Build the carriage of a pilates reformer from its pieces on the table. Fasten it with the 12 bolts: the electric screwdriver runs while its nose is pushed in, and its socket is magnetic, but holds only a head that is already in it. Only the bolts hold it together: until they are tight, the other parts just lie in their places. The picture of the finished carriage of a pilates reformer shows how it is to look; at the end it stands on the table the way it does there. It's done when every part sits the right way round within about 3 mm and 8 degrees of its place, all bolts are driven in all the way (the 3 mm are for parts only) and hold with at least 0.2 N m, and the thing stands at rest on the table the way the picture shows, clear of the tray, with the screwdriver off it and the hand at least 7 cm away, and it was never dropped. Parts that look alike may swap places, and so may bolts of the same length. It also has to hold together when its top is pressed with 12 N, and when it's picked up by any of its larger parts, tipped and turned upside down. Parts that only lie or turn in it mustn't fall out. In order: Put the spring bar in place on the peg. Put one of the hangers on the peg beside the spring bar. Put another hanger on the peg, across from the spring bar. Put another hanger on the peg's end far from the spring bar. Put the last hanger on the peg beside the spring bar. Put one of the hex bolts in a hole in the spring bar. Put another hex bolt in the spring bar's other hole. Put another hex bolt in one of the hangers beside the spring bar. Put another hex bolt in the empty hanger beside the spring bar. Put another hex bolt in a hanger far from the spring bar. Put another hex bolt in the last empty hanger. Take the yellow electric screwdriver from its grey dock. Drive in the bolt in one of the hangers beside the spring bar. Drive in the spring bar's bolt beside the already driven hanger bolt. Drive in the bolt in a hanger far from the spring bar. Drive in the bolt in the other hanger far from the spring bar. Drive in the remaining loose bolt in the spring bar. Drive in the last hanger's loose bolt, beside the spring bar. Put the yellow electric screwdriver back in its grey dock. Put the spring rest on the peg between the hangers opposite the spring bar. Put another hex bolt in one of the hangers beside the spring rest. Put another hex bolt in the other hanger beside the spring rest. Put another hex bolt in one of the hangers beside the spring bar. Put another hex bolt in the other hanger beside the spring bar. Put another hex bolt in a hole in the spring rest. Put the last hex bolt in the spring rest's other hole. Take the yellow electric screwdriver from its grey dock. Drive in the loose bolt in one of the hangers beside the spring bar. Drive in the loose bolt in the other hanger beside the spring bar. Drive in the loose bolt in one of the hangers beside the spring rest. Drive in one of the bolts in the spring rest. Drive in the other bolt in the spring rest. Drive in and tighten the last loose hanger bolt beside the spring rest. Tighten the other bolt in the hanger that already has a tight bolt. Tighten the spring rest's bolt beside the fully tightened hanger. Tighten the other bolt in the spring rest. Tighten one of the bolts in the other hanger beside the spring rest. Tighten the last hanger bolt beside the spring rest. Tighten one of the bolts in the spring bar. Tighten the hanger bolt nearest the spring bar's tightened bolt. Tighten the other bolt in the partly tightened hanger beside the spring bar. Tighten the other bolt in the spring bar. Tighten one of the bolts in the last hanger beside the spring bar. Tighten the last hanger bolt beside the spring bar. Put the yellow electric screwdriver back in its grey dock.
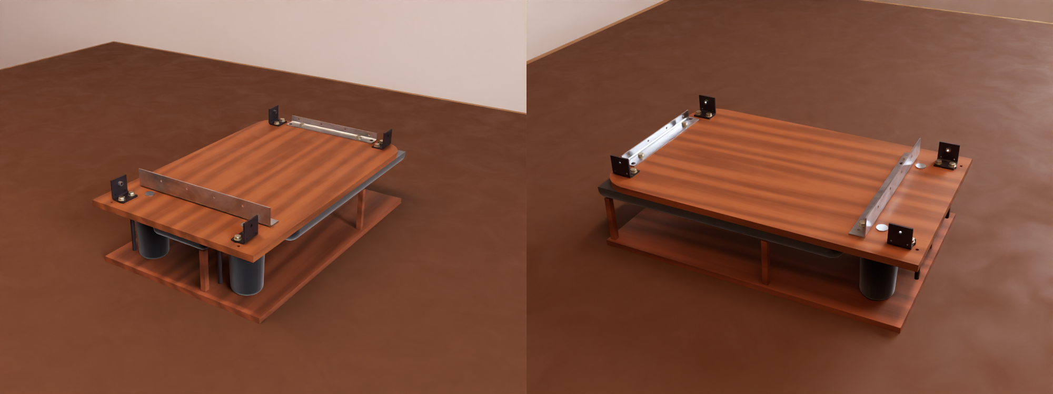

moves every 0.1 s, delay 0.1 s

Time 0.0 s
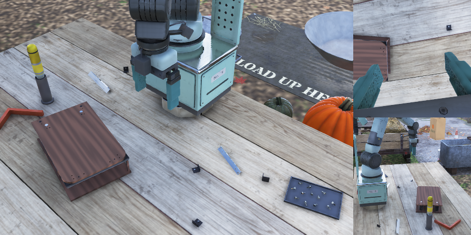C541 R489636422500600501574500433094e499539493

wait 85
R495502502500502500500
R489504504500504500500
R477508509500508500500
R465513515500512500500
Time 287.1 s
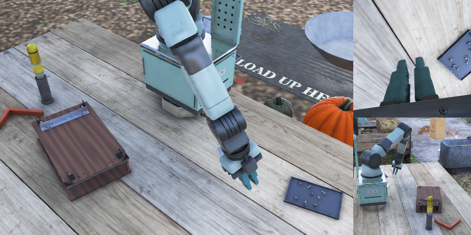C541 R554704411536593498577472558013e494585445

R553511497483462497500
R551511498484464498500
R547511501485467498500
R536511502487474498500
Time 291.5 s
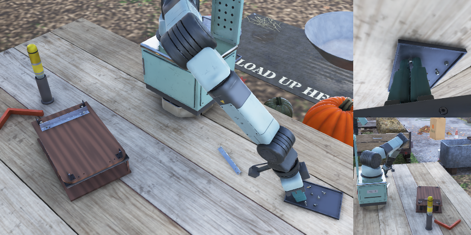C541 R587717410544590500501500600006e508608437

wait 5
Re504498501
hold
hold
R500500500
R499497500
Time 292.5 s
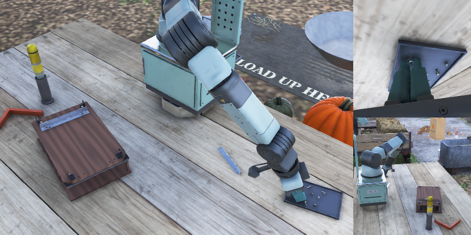C541 R587717410544590500501500600006e509608438

R494492502502503501500
R484487505504509503500
R472486509506515505500
R460486512508522507500
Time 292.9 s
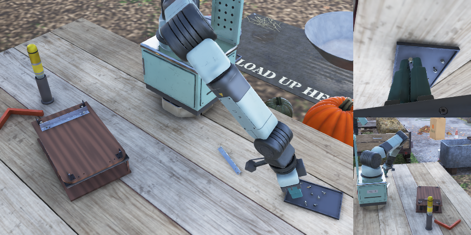C541 R583713411541591499509497600006e508603438

R452488515510526509500
R450487516510528509500
R449487517509529509500
R449489517508529509500
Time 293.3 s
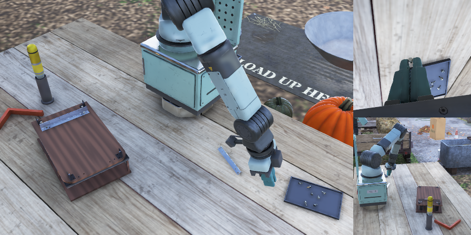C541 R563708417530595498545488588006e507587444

R447490517507530509500
R448492516506530509500
R448492517505531509500
R448491518504531509500
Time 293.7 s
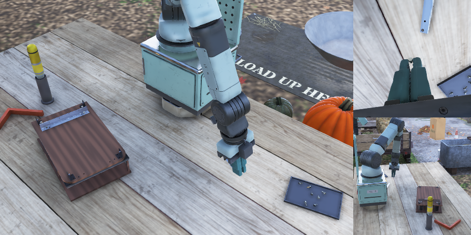C541 R542704424517599497579488560006e507574451

R448491517503530509500
R448492516502530508500
R448494516501531508500
R448493516499531508500
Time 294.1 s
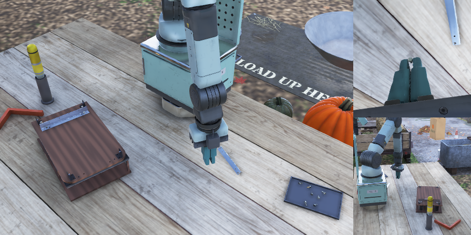C541 R521701431504600496598497521006e509565458

R448493517498530508500
R448494516497530508500
R449495516497530508500
R448495516496530508500
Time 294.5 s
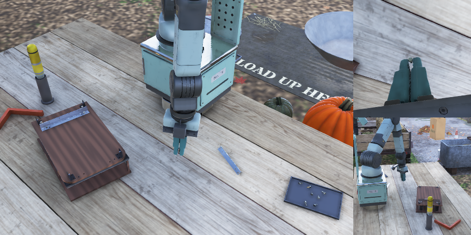C541 R499698437491599494597508477006e511561462

R449496516495530508500
R449497517493530508500
R448498517492530508500
R447497517491529507500
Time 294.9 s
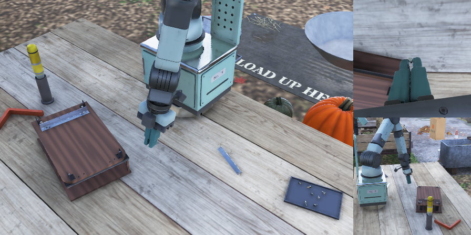C541 R478697444477597493577513438006e511561462

R446497517491529507500
R446497517489529507500
R448498516489528507500
R455501514490524506500
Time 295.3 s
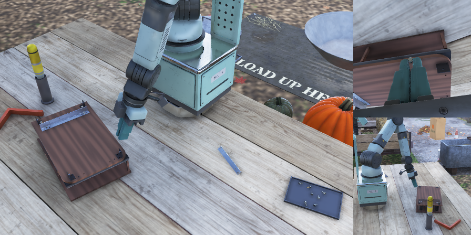C541 R456695451465593491544508411006e504563460

R466505510492518504500
R480509506495510503500
R492509502497504501500
R499506500499501500500
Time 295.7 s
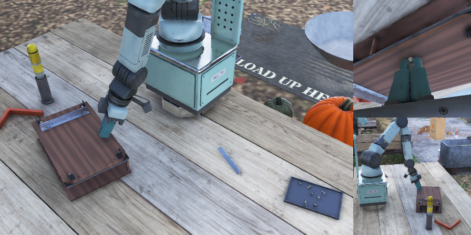C541 R444698454458590491523501403006e494566457

R500503500500501500514
R500501500500500500508
hold
R500500500
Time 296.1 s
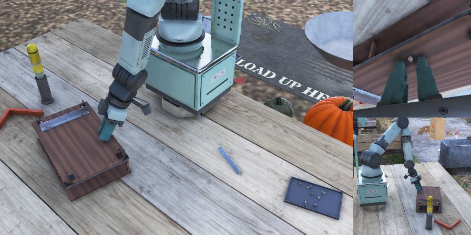C541 R444699454458590490522500403014e493568456

hold
R501499500501500497500
R500498500502500493500
R499499500503500486500
R499501500505500481500
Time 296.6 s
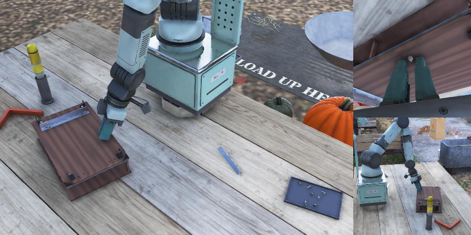C541 R444699454462592492523500403014e490566458

R499501501505500478500
R499501500505500479500
R498501500504500482500
R499501499503499487500
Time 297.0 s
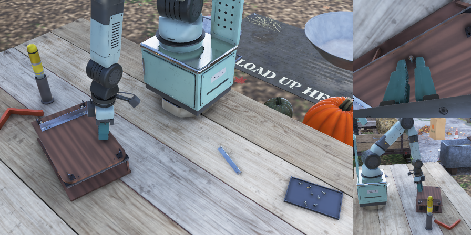C541 R444699455489599498522501403014e469562470

R499502500501500493500
R500502500
hold
hold
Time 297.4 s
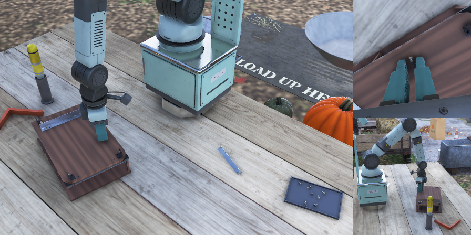C541 R443700454501600501523501403014e461563474

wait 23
R500500500500500501500
R501500500499500504500
R501500500498501510500
R502499500497502517500
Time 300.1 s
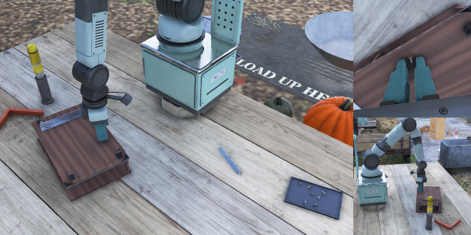C541 R443700454498600500523501403014e462563474

R502498500496502522500
R501498500495502525500
R501498500495502527500
R502497501494501528500
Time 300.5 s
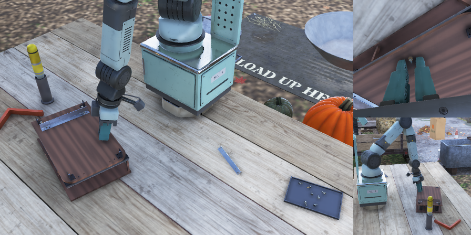C541 R444699455471596495520501402014e483565461

R501496501494501527500
R500496501495501528500
R500497500495501528500
R501498500495500528500e588571494
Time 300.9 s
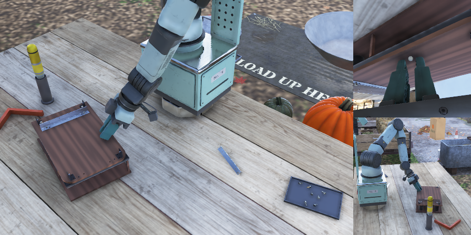C541 R444698455438578489518500402014e516580448

R502498500495500526500
R502499500496500523500
R501499500496500520500
R501501500497500517500
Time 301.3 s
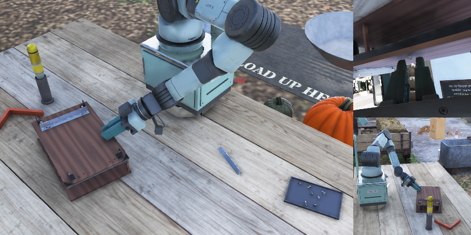C541 R445697455415550485518500402014e548608449

R501501501498500514500
R502502501498500512500e530545525
R502501501498500509500
R501501501499500506500
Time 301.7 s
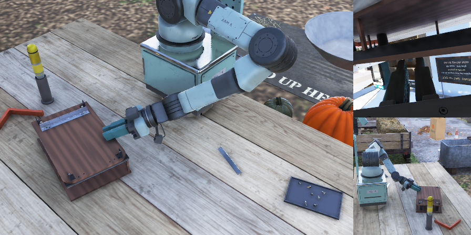C541 R445697455406530483518500402014e564629458

R501501500500500503500
hold
R500500500
hold
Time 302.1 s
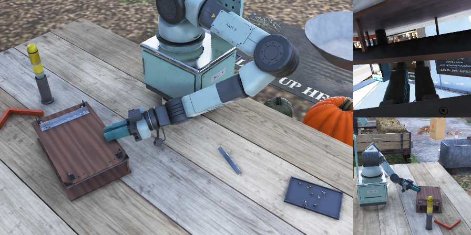C541 R445697455405525483518500402014e567634462

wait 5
R500500500500500500486
hold
hold
hold
hold
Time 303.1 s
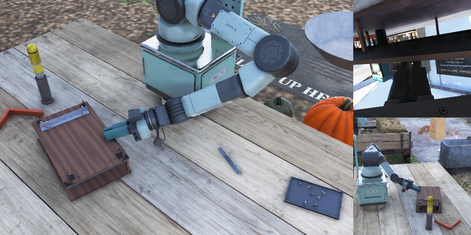C541 R445697455405525483518500402006e567634461

R500498499500500499500e502499501
R501495498502500497500
R502492494506499491500
R503490489509498484500
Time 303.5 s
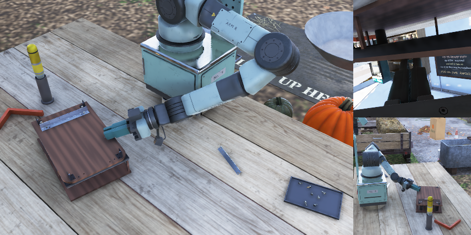C541 R446696454405528483518502402006e567633462

R505491485513496478500
R506492482515494474500
R506493482516493471500
R506493482515492470500
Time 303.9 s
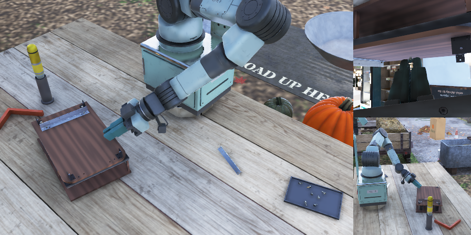C541 R448693448421559486527513404006e552602453

R506494481514490471500
R506494480513489470500
R506496480512489470500
R506498480511489470500
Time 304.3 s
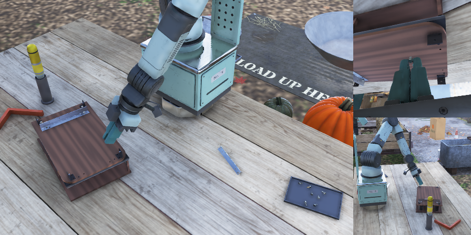C541 R450690440454588492546516412006e520570456

R507500479509488471500
R507501479507489473500
R507501482504491478500
R506502487503494485500
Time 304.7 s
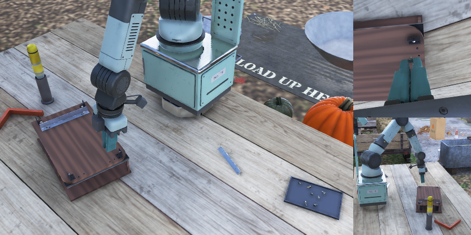C541 R453690432490600499563506422006e488560464

R504503493501497492500
hold
hold
hold
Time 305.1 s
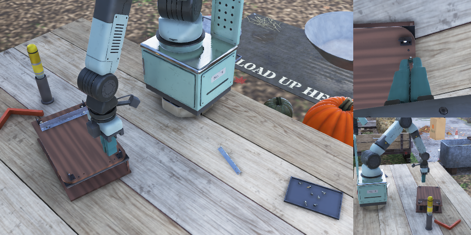C541 R454691430500600500566500425006e479562465

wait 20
R501502500
R502507502
R503512503
R504516504
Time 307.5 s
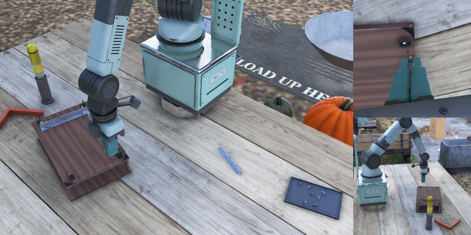C541 R455692430500600501566500425006e479563464

R504516504
R504512504
R503507503
R501503501
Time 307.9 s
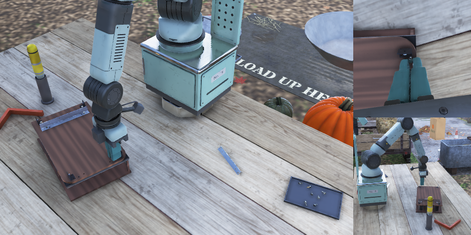C541 R456698432500600501566500425006e478566462

R500502500
R500501499
R500501499
R500501500
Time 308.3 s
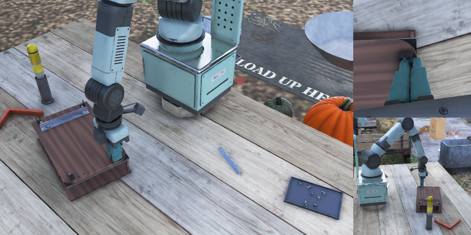C541 R456699432500600500566500425006e477567462

R500502501
hold
hold
R500501500
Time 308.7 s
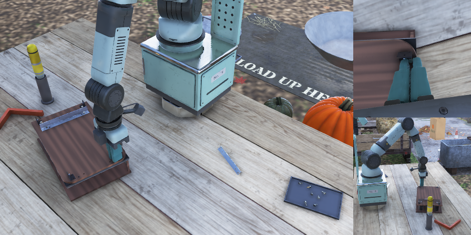C541 R456699432500600500566500425006e477567461

hold
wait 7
R500501500
R500502500
R500502500
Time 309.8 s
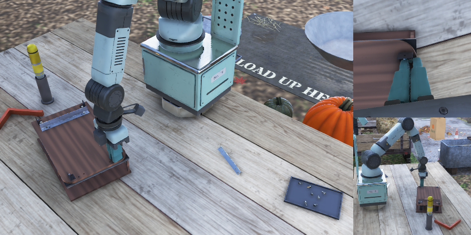C541 R456700432500600501566500425006e477567461

R500502500
hold
hold
hold
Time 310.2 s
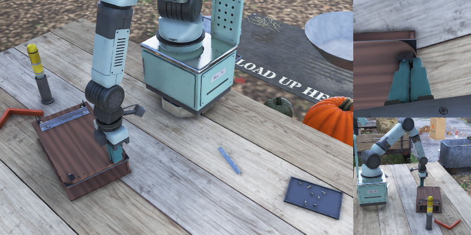C541 R456700432500600501566500425006e477568461

hold
R500501500
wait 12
R500500501
hold
R499500500
hold
hold
